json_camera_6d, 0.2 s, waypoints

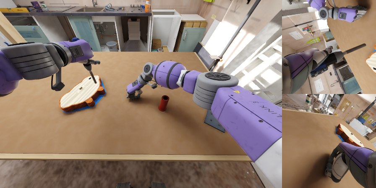R -44 28 629, 1 65 76, -98 14 -11, 0, tips 18 38 106, 20 53 107, 7 43 69, -10 40 61. L -261 -178 416, -54 -38 75, -83 40 -39, 0, tips 64 -97 79, 21 -40 84, 5 -35 74, -11 -33 67. Base. Head 0 50. Camera 1255, 0 -64 -77
{"right": {"position": [-0.044, 0.028, 0.629], "rotation": [0.176, 0.751, -0.637, -0.984, 0.139, -0.108], "gripper": 0.000, "thumb": [0.018, 0.038, 0.106], "index": [0.020, 0.053, 0.107], "middle": [0.007, 0.043, 0.069], "ring": [-0.010, 0.040, 0.061]}, "left": {"position": [-0.261, -0.178, 0.416], "rotation": [0.157, 0.834, 0.529, -0.827, 0.404, -0.391], "gripper": 0.000, "thumb": [0.064, -0.097, 0.079], "index": [0.021, -0.040, 0.084], "middle": [0.005, -0.035, 0.074], "ring": [-0.011, -0.033, 0.067]}, "base": [0.000, 0.000, 0.000], "head": [0.000, 0.871]}

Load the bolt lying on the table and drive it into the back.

{"right": {"position": [-0.044, 0.028, 0.629], "rotation": [0.176, 0.751, -0.637, -0.984, 0.138, -0.108], "gripper": 0.000, "thumb": [0.018, 0.034, 0.106], "index": [0.020, 0.057, 0.107], "middle": [0.007, 0.043, 0.069], "ring": [-0.010, 0.040, 0.061]}, "left": {"position": [-0.261, -0.178, 0.415], "rotation": [0.159, 0.835, 0.526, -0.827, 0.404, -0.391], "gripper": 0.000, "thumb": [0.064, -0.096, 0.079], "index": [0.022, -0.040, 0.079], "middle": [0.005, -0.036, 0.069], "ring": [-0.011, -0.035, 0.064]}, "base": [0.000, 0.000, 0.000], "head": [0.000, 0.871]}
